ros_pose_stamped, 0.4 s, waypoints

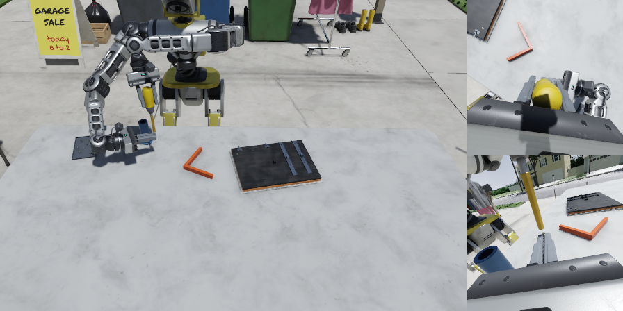R 463 -101 97, -42 90 -15, 91 42 0, 2. L 465 -89 260, 33 16 -93, 43 -91 0, 37. Base. Camera 1570 228 978, -75 0 -66, -1 100 0
right_pose: {position: {x: 0.4630, y: -0.1005, z: 0.0971}, orientation: {x: -0.407, y: -0.639, z: -0.350, w: 0.550}}
right_gripper: {position: 0.0018}
left_pose: {position: {x: 0.4648, y: -0.0885, z: 0.2601}, orientation: {x: -0.959, y: -0.214, z: -0.183, w: 0.040}}
left_gripper: {position: 0.0373}
base: {forward: 0.0000, left: 0.0000, turn_left: 0.000}

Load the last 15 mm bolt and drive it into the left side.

right_pose: {position: {x: 0.4629, y: -0.1010, z: 0.0972}, orientation: {x: -0.408, y: -0.639, z: -0.349, w: 0.550}}
right_gripper: {position: 0.0000}
left_pose: {position: {x: 0.4649, y: -0.0882, z: 0.2591}, orientation: {x: -0.959, y: -0.214, z: -0.183, w: 0.040}}
left_gripper: {position: 0.0275}
